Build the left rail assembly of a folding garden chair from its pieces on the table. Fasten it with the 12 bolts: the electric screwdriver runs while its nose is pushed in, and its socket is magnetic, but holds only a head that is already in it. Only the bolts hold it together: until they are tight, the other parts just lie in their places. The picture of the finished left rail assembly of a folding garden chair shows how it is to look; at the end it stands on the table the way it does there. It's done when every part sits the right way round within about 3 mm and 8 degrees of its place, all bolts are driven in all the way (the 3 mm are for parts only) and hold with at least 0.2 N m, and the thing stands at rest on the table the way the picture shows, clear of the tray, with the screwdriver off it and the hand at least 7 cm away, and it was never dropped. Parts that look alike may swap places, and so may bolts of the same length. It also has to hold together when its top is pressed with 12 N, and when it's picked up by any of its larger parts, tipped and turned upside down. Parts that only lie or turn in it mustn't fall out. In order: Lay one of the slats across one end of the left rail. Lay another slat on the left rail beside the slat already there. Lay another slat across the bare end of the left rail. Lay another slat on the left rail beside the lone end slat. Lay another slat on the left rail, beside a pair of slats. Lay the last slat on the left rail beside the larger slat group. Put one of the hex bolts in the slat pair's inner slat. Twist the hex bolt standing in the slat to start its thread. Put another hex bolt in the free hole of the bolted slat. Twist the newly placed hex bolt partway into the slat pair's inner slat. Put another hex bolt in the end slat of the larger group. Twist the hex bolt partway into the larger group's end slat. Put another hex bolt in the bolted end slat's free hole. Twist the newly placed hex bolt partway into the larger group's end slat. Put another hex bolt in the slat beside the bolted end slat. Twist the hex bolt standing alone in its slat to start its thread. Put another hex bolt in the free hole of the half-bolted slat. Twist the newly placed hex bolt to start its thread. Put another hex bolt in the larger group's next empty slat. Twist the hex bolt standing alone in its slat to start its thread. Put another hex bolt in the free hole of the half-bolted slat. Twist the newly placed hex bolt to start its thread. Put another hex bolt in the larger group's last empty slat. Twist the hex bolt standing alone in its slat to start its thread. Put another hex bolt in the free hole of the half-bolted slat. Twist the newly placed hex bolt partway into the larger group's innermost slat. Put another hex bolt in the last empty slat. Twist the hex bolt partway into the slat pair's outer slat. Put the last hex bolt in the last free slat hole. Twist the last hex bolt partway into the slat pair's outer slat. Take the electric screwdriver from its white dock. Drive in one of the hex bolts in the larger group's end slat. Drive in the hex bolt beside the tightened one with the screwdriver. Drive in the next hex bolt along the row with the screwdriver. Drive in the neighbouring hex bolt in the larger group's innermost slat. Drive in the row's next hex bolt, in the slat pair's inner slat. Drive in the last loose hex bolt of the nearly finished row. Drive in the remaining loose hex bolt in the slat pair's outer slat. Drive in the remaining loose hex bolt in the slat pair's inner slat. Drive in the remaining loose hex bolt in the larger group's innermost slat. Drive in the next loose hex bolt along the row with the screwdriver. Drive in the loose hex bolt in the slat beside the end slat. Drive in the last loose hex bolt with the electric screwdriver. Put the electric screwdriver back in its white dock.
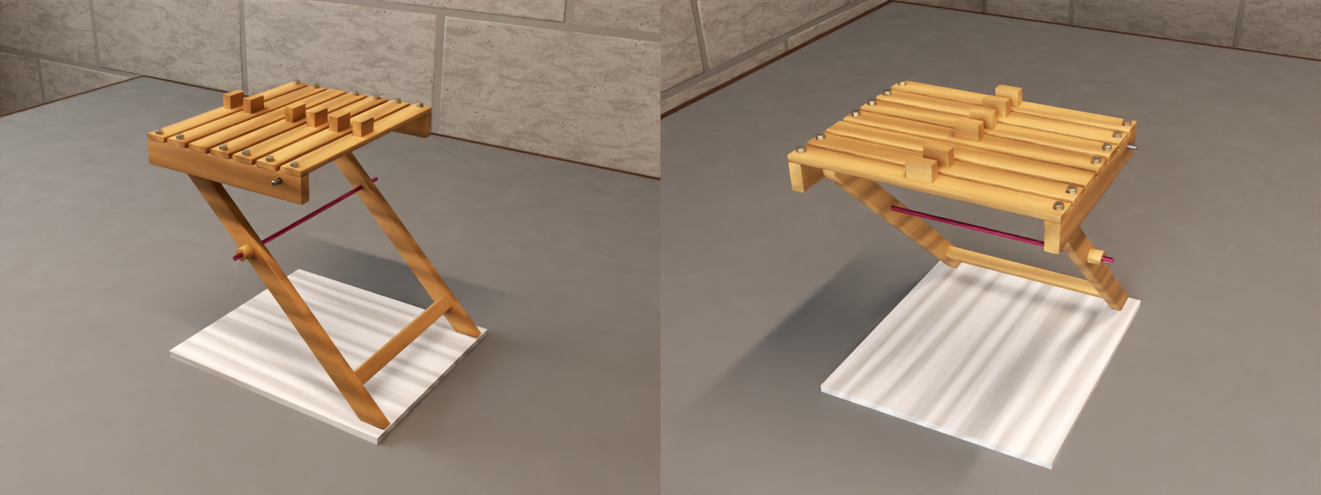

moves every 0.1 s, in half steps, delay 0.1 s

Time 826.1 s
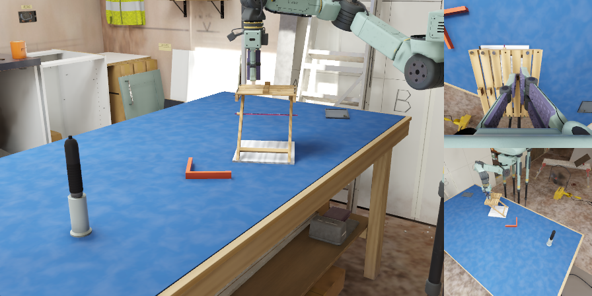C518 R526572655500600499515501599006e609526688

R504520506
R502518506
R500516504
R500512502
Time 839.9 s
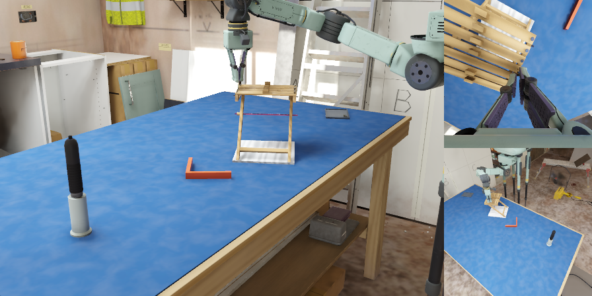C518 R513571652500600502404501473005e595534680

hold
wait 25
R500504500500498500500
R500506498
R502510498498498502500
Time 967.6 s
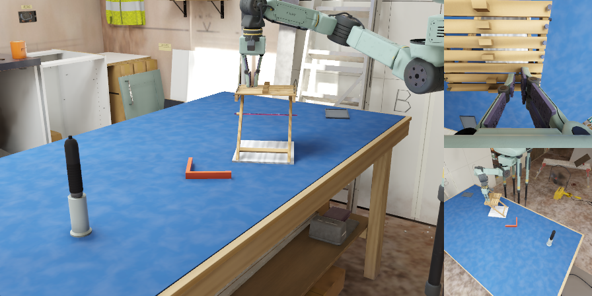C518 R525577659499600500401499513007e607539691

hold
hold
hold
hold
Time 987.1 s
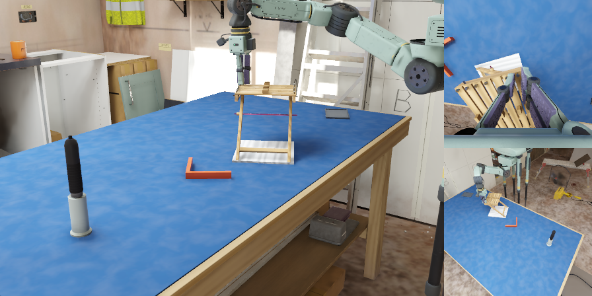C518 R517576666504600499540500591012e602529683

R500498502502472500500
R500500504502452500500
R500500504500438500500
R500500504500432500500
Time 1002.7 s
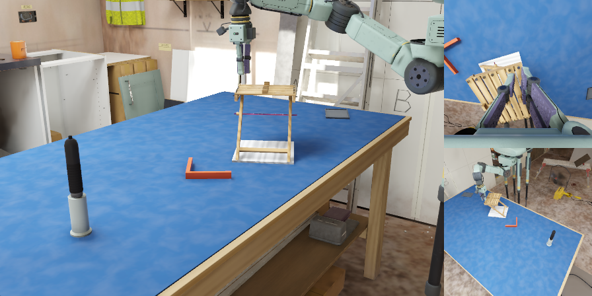C518 R517567664504600499541499591012e601526678

B494518500
B493521500
B492525500
B491528500
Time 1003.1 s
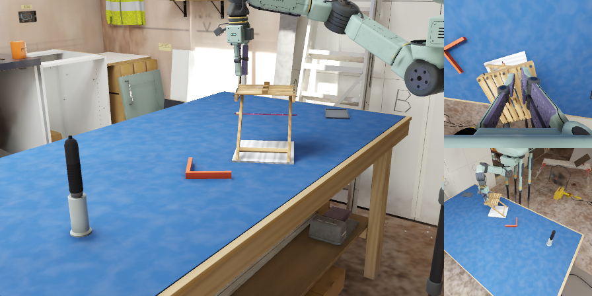C518 R514567656504600499541499591012e598526670

B490531500
B490533500
B489536500
B488538500
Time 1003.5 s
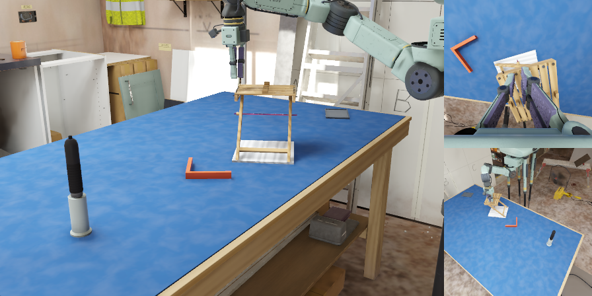C518 R510567645504600499541499591012e595526660

B487540500
B487542500
B486544500
B486545500
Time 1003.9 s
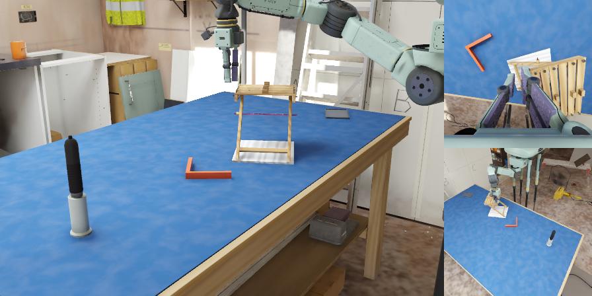C518 R504567626504600499541499591012e588526638

B485545500
B485546500
B485545500
B486546500
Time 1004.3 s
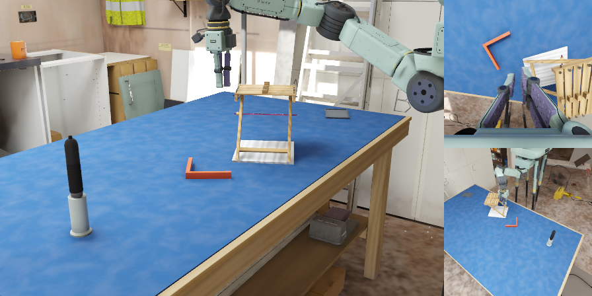C518 R498567606504600500541499591012e582526619

B486545500
B486545500
B486545500
B487542500
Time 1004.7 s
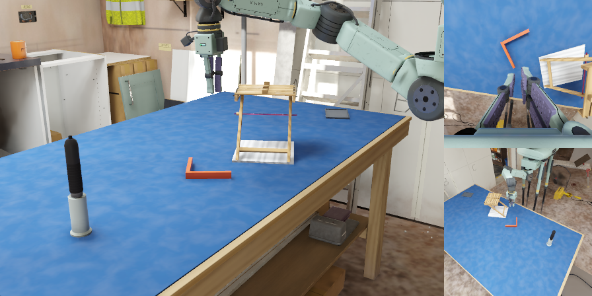C518 R493568590504600500541499591012e577526604

B487540500
B487539500
B488537500
B489534500
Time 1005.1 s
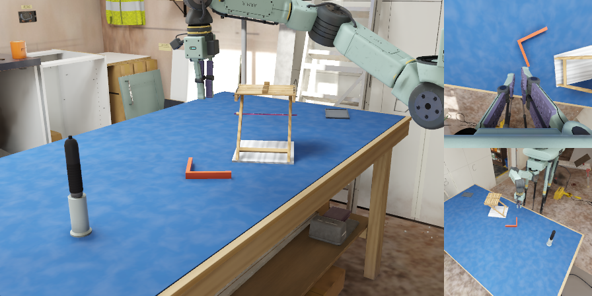C518 R487567570504600500541499591012e571526583

B490531500
B491528500
B492526500
B494522500
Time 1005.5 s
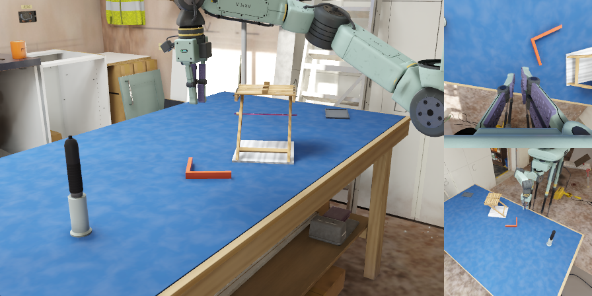C518 R483567559504600500541499591012e568526573

B495518500
B495515500
B496511500
B497507500
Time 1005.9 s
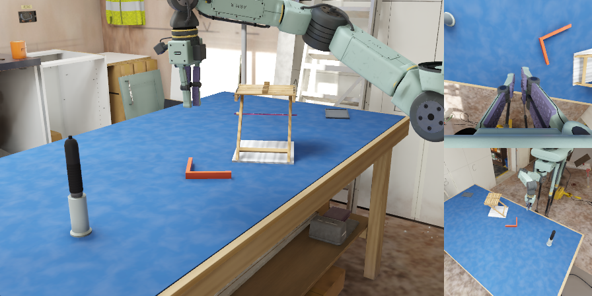C518 R480568550504600500541499591012e564526564

hold
hold
hold
hold
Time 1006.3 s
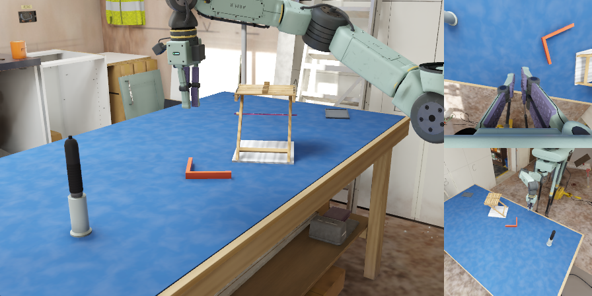C518 R480567549504600500541499591012e564526564

hold
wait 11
R498502496500500502500
R492504488502498508500
R484510476506496516540
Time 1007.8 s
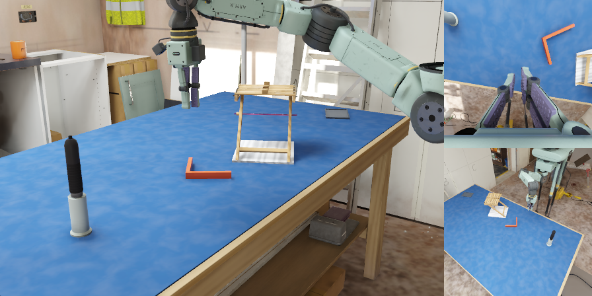C518 R479568548501600500541499591012e565526564

R472518460510494526540e510518520
R460526442514492538540e504540526
R448530428516490548535e498548524
R440528420518488552500e490548516
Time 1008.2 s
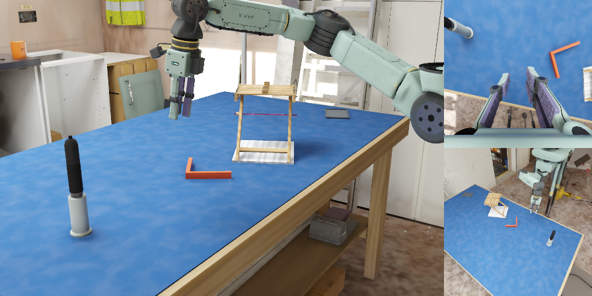C518 R471573537476597509535500593041e566532568

R436528414518488554500
R436534412516488556500
R440536412516488558500
R442538412514486558500e472532490
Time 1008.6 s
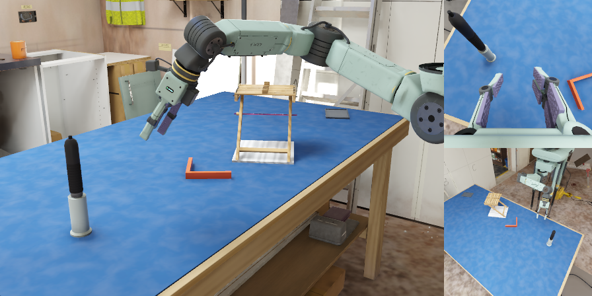C518 R458580519440578518528500596058e562537568

R444538416512486556500
R448536420510488554500e460540478
R454532426510488550500e460536470
R462522438508490542500
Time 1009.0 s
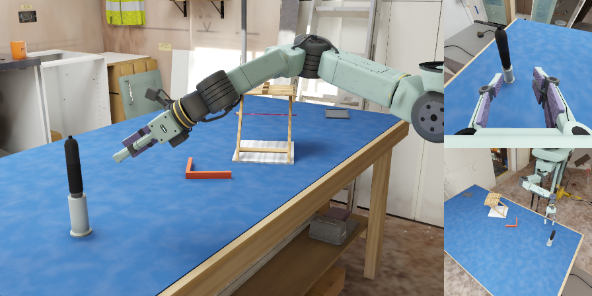C518 R446586502414548517519500598058e554545563

R472516456506494530500
R482508476502496518500
R492504492
hold
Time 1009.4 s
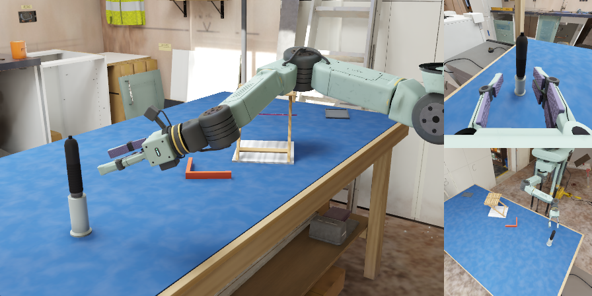C518 R442589496407535514516500599058e550551560

R500502500
hold
hold
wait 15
R496502500
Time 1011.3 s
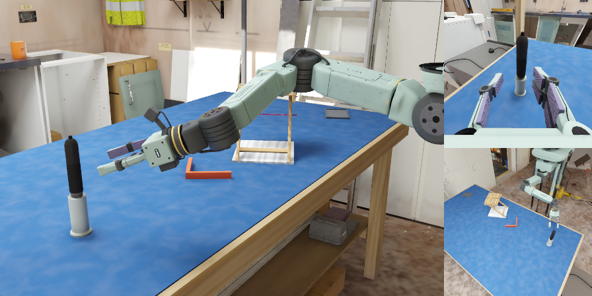C518 R442589496407535514515500599058e550551560

R490506502
R476516506e492506492
R464526512500502502500
R456532516
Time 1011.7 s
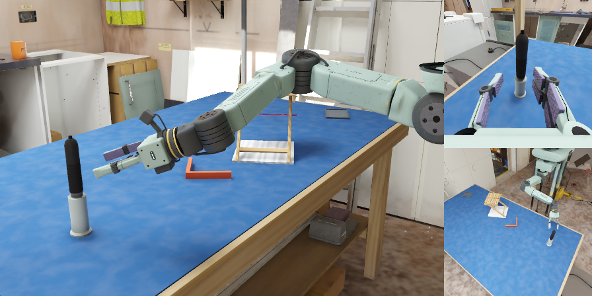C518 R439591497407535515516500599058e549552559

R450534522500502500500
R450530518
R450528512e482516478
R456520508
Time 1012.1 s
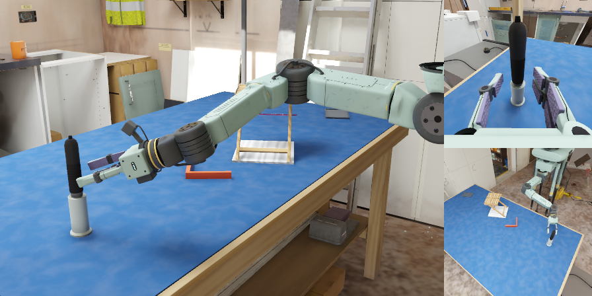C518 R427599501408535516517500599058e545558555

R458510506
R466506506
R474504504
R484502502
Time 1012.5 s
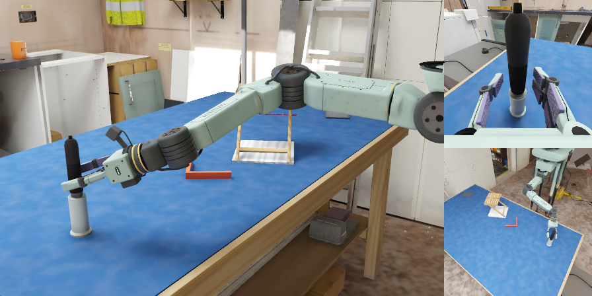C518 R420600502407534516517500599058e542560551

R490500500
R494500498
hold
R500500498
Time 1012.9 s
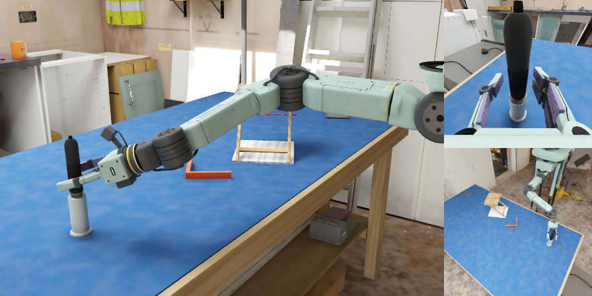C518 R418600502407534516517500599058e542561551

R500498500500502500460
R500498500500500500460
R500500500500500500460
R500500500500500500460
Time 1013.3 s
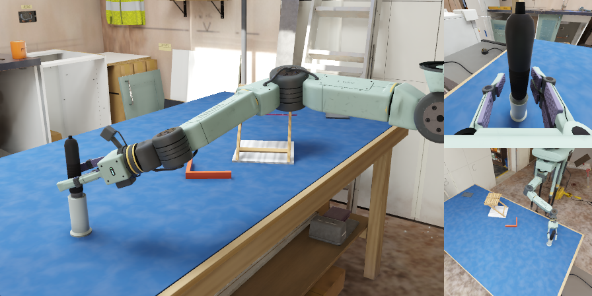C518 R418600502407534516517500599041e542561550

R500500500500500500460
R500500500
hold
hold
